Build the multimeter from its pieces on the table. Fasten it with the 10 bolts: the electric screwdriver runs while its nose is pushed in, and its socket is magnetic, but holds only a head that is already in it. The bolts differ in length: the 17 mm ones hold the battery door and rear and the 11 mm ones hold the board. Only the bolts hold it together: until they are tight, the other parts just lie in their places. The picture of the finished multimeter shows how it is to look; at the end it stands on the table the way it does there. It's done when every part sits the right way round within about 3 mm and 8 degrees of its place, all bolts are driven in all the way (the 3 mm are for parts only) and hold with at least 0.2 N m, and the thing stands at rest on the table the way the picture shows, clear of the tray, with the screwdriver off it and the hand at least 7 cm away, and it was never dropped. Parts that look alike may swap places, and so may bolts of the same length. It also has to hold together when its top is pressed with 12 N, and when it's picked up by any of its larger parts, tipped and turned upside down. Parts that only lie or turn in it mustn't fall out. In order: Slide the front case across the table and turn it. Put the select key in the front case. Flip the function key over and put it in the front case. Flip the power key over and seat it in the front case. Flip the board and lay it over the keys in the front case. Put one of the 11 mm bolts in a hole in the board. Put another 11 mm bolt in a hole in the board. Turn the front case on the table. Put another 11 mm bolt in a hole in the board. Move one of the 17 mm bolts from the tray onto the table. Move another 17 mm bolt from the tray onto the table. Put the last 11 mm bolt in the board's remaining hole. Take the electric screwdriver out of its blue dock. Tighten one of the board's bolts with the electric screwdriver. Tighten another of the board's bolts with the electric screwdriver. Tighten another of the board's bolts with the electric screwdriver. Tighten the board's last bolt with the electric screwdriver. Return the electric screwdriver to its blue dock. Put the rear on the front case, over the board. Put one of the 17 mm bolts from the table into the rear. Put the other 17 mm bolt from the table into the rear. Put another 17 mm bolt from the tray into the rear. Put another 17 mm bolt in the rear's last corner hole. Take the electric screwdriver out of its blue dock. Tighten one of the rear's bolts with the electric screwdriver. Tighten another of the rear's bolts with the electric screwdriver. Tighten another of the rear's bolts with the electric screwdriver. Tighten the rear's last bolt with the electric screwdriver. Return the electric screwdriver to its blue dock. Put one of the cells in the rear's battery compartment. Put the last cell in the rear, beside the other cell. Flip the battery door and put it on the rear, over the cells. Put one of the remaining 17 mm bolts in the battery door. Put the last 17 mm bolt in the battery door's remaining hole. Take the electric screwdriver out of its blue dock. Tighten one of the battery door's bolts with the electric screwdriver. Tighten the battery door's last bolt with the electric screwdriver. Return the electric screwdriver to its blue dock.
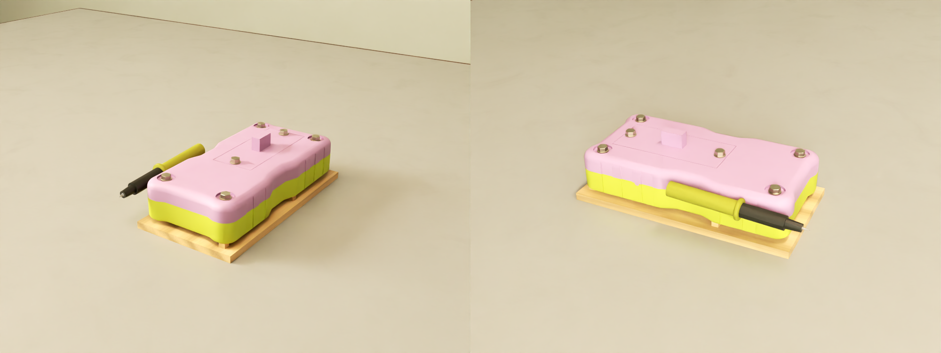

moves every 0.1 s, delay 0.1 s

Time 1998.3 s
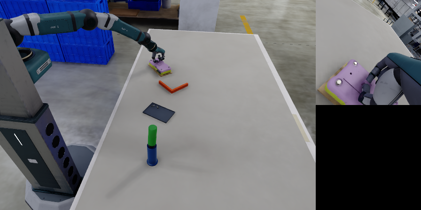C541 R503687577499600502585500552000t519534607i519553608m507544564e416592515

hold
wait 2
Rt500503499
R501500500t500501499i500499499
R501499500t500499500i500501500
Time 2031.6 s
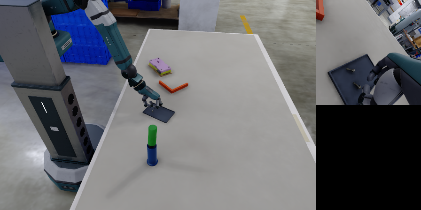C541 R492691462498599487596498474004t518533607i518561608m506543574e426561491

R500516503497496499500
hold
hold
hold
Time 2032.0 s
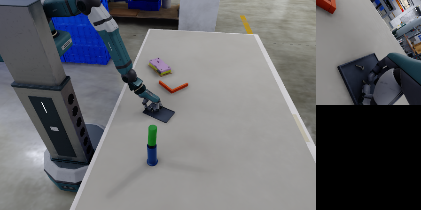C541 R493697463500599483598496478004t518533607i518561608m506543574e428566491

hold
R500500500
R500502500
R500504500
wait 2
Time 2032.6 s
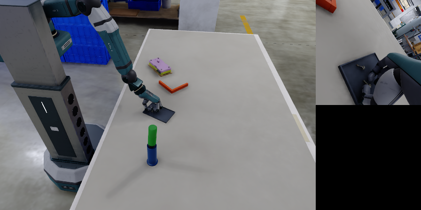C541 R493697463500599483598496478004t518533606i518561608m506543574e428567491

hold
Ri500499500
hold
Ri500498500
Rt500504500i501495500
hold
Ri501495500
Rt500502500i500495500
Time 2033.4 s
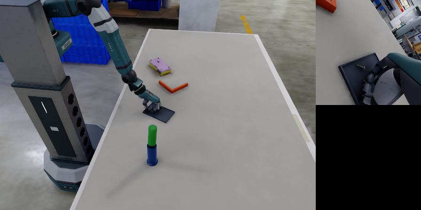C541 R493697463500599483598496478000t518537606i519556608m506543574e428567491

Rt500502500i500496500
Rt500502500i500497500
Rt500499499i500499499
Rt500501498i500497498m500500499
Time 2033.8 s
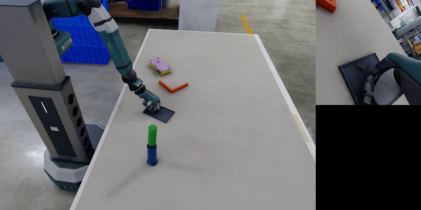C541 R493697463500599483598496478000t518538607i519553608m506543574e428567491

Rt501503498i501496498m500500497
R500499500i501496498m500500497
R500495500t501504498i501495498m500500497
R500491499t500505498m500500497
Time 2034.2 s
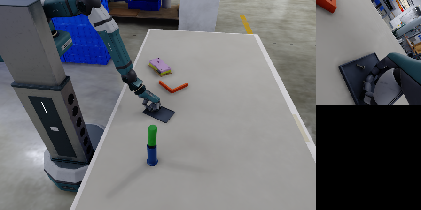C541 R493697463500599483598496478000t518538606i519552607m506543571e428567491

R500487499i501495497m500500497
R500486500m500500497
R500491500m500500497
Rm500500497
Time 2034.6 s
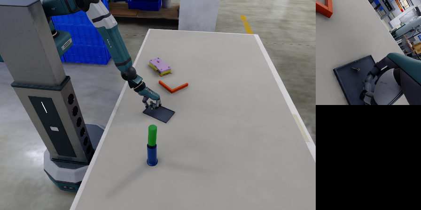C541 R493692463500599483598496478000t518538606i520551608m507543567e427563491

Rm500500497
R500500500m500501498
hold
Rm500501499
Rm500501499
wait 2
R500497500t500504498
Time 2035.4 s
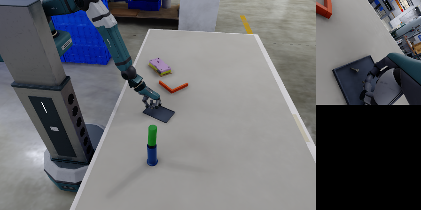C541 R493692463500599483598496478000t518538606i520551608m506545563e427562491

R499487502502502501500t500503499i500496498
R498479505505504502500
R498484511509507503500t500502499i500497498m500500501
R497494515512511505500
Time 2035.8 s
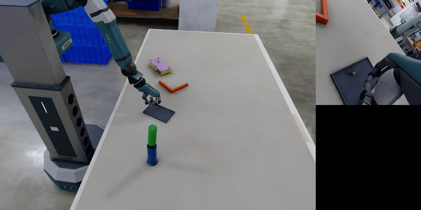C541 R492686464498599488597499474000t518538606i519551608m506545563e425558492

R496500516513512506500m500500502
R496499517513513507500
R495499518513513507500t501502499m500499502
R495500518512514507500
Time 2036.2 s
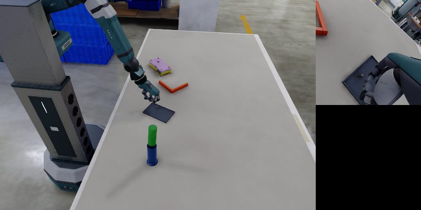C541 R490686471490599505591511461000t518538606i519551608m507545564e425555494

R495501518511514507500i500498498
R496500518511514508500m500500501
R496500518510514509500t500501500
R495501518509515509500m500500501
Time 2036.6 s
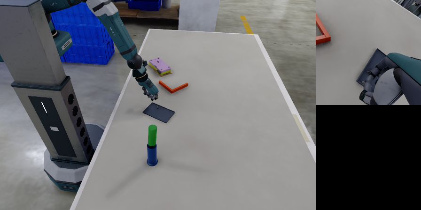C541 R488686479483596524580527446000t518538606i519552608m507544566e426555497

R495501518509515509500
R495501519508515509500t500502500
R495501519507515510500
R495500519506515510500
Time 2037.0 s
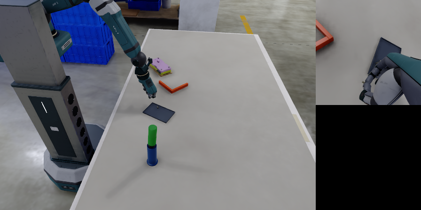C541 R486686488478588542560546434000t518538606i519552608m507544566e427556499

R494500519505515510500
R494500520505515511500
R495500520504516511500
R495501521503516511500i501497498
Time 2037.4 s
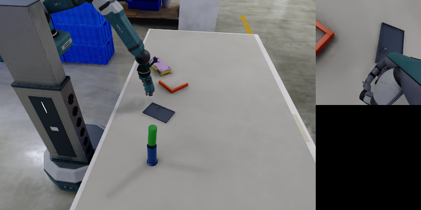C541 R484686496476582552540557428000t518538606i519552608m507544566e429557503

R494501521502515512500
R494501520501515512500
R495500520500515512500
R494500521499514513500
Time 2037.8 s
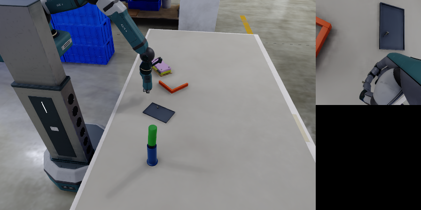C541 R481686505476576560513564424000t518538606i520552608m507544567e431560507

R494500521498514513500
R494500521497514513500
R494500521496514513500
R494500522495513513500
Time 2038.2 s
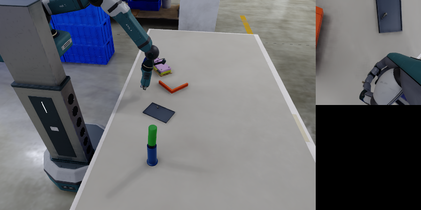C541 R479686515476573564481561423000t518538606i520552608m507544567e433564512

R494500522494513513500
R493500522493512513500
R494500521492512513500
R494500521491511513500
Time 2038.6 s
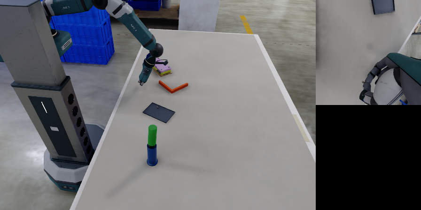C541 R476686524474574562457548424000t518538606i520552608m507544567e435569518

R495500522490510512500
R495502520490509511500
R496510514492507509500
R498517508495504505500
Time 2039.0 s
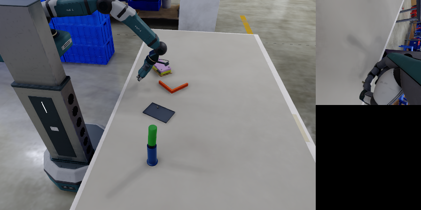C541 R474687533469578555439528426000t518538606i520552608m507544567e437576525

R499513502
hold
hold
hold
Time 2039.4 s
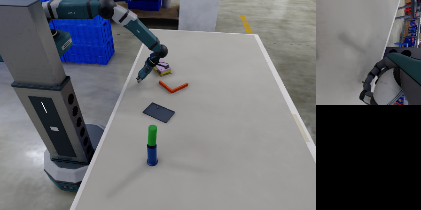C541 R473691534468579553437524426000t518538606i520552608m507544567e438583527

hold
R500503500
R500506500
R500509500
R501510500
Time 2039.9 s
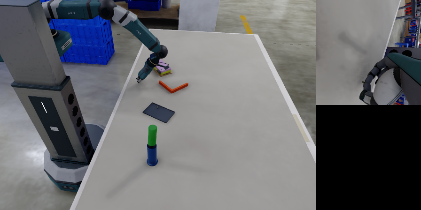C541 R473692534468578553437525426000t518538606i520552608m507544567e438584527

R501508500
hold
hold
hold
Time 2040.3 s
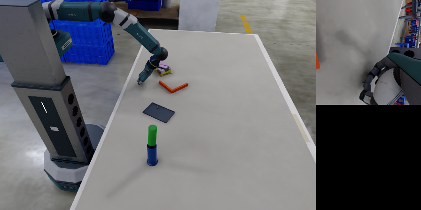C541 R474695534468578553437525426000t518538606i520552608m507544567e438587527

hold
Rt500501499
R500502500m500500501
R500503500
R499504500t500501500i500498499m500500501
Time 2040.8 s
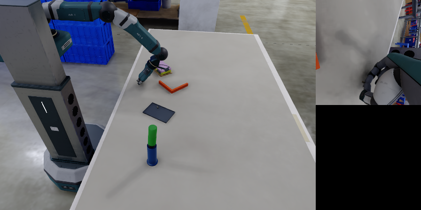C541 R474696534468578553437525426000t518538606i520552607m507544567e438587527

R500503500m500500501
hold
hold
hold
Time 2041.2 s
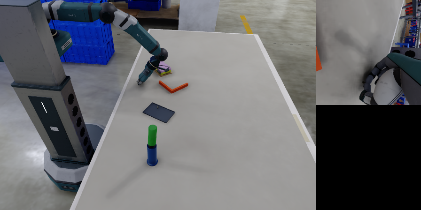C541 R474697534468578553437525426000t518537606i519551608m507544568e438588527

Rm500500501
hold
R499501500500500501500
Rt500501500i500499500
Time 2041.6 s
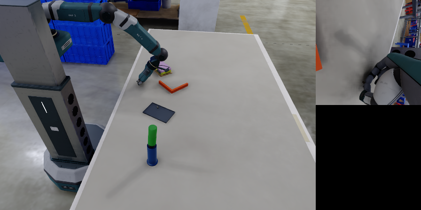C541 R474697534468579553437525426000t518537607i519551608m507544569e438588527

Rt500499500i500501500m500500499
R500501499t500497500i500503500
Rt500497500i500504500
Rt500499500
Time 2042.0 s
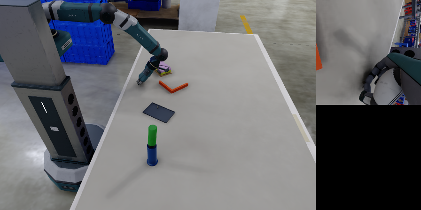C541 R474697534468578553437524426000t518537607i519551607m507544568e438589527

Rt500498500i499507501m500500501
Ri498509502m500500503
Ri498510502m500500504
Ri499508502m500500502
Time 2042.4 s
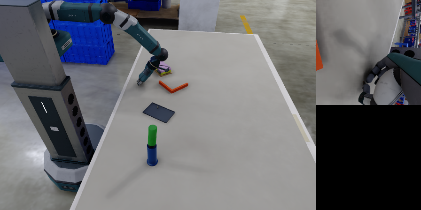C541 R474696534468578553437524426000t518534607i519555606m507544569e438589527

Rt500497500i499509501m500500502
Ri499508501m500500502
R499500498
R499489498501499499500i499505501m500500502
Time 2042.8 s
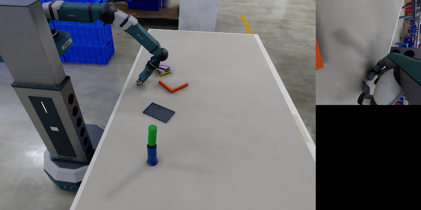C541 R474696534468578553437524426007t518531607i518564607m507544573e438589527

R500477498503498498500i499503501
R501479497506494495500i500498500
R500491496509490492500i501495500
R500499496510487491500
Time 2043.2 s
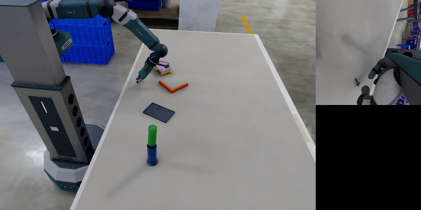C541 R474690534468577555441529425010t518530607i517568608m507544574e438580527

R501500497510487491500
R502500497509486490500
R502500497509486490500
R501500497508486490500
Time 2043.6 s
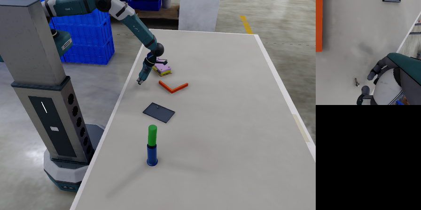C541 R474690532468573560461547421008t518530607i518564608m507544574e437573525

R501501497507486490500
R501501497507485490500
R502501496506484490500
R501500497506484491500
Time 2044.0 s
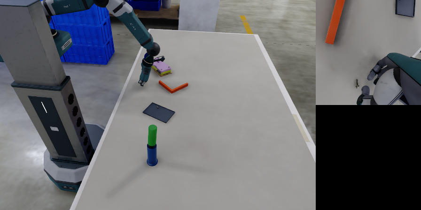C541 R475690531465572561485560421008t518530607i518563608m507544574e435567523

R501500497505484491500
R501500498504485490500
R502500498504485490500
R501500497503484490500
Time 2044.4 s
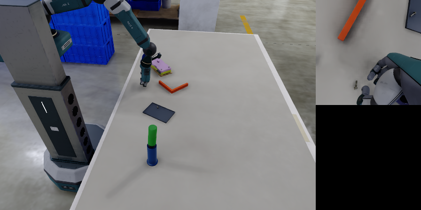C541 R475690530461572558509565425008t518530607i518563608m507544574e434563522

R501500497503483490500
R501500497502483491500
R501500498501484491500
R502499498501484491500
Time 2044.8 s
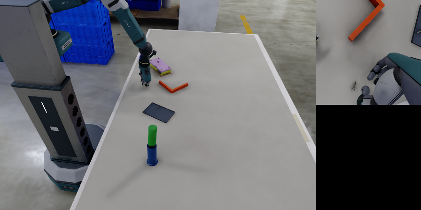C541 R475690528459575551535565433008t518530607i518563608m507544574e433559521

R501499498500483490500
R500500498500483491500
R501500498499484491500
R501500498498484491500
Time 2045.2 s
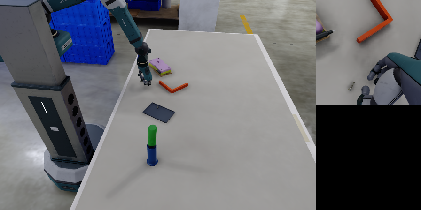C541 R476690527458581540561558446008t518530607i518563608m507544574e431556521

R500500498498483491500
R500500499497483491500
R501499499497483491500
R500500499496484491500
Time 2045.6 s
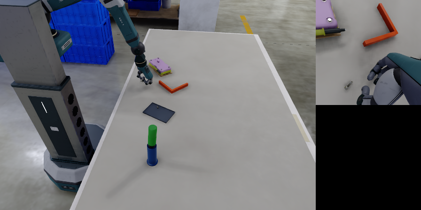C541 R476691526460588528579548462008t518530607i518563608m507544574e430554521

R500500498496484491500
R500500498495484491500
R500500498495484491500
R500500499494484491500
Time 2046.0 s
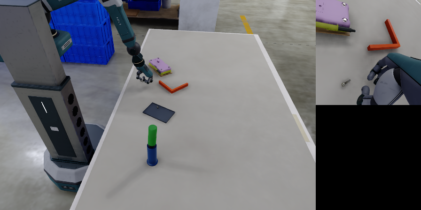C541 R477691524467593514591535480008t518530607i518563608m507544574e429552521

R500500499494484491500
R499500499493484491500
R499501499493485492500
R500501499494487493500
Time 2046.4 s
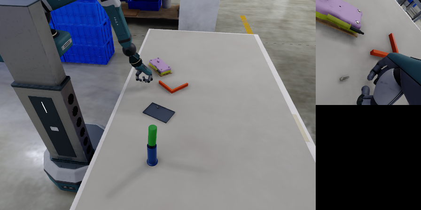C541 R477691523477597500597523497008t518530607i518563608m507544574e429551522

R499501499495490494500
R499500499497494496500
hold
hold
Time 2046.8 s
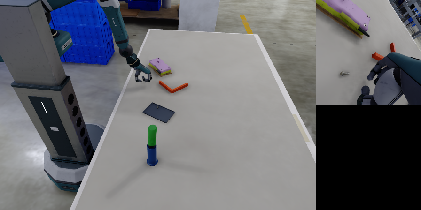C541 R477691522487598489598514512008t518530607i518563608m507544574e429551522

R501500500500500500500
hold
hold
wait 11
R499500501499497498500
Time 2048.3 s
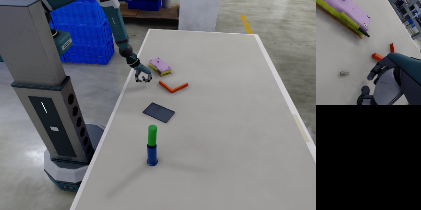C541 R478691522488599488598514513008t518530607i518563608m507544574e429551522

R498500503496493495500
R497500505494490492500
R497501507493488491500
R498501507492486490500t500499499i500498499
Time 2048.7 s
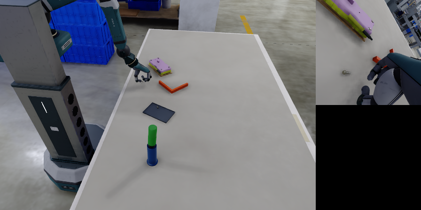C541 R477691523497598481597507523008t518530607i518563608m507544574e429551523

R498501507491486489500t500502498i500496498m500500498
R497501507491487488500t500505498i501494498m500500497
R496502507491487488500t500506498i501495498m500500497
R496502507490487488500t500499501i500503501m499500502
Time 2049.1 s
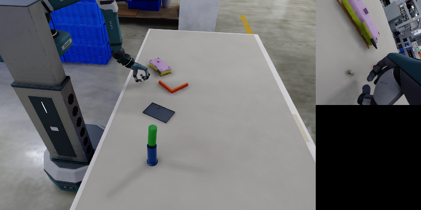C541 R477691526517594470591496541003t518533605i519559606m507544572e431554526

R497502507490488488500i499505502m499500502
R497502507489488489500i499504502m500500502
R497502507489488488500
R497502506489489488500
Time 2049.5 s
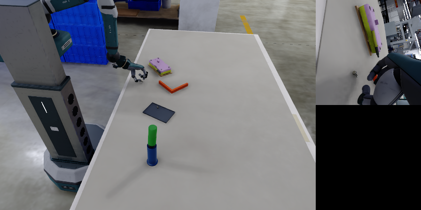C541 R477692528538584461581490558006t518532606i518562608m506543574e433559528

R497503506489490488500
R497503506488490487500
R497503507488490487500
R497503506488491487500
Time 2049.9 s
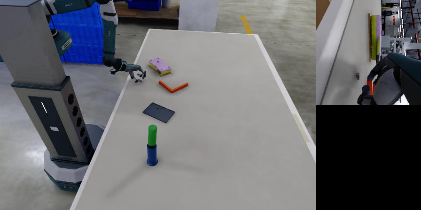C541 R476692530558568456569487571006t518531606i518562608m506543574e435567531

R498503506488492487500
R498503506488492487500
R498503506487493487500
R498506505489494488500
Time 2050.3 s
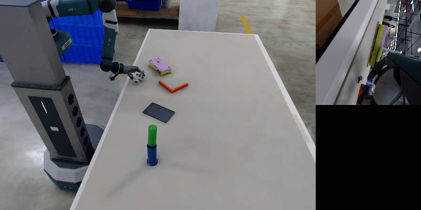C541 R476692533574548453558489581006t518531606i518562608m506543574e437578534

R499510504492496491500
R499510502496498495500
R499506501
hold
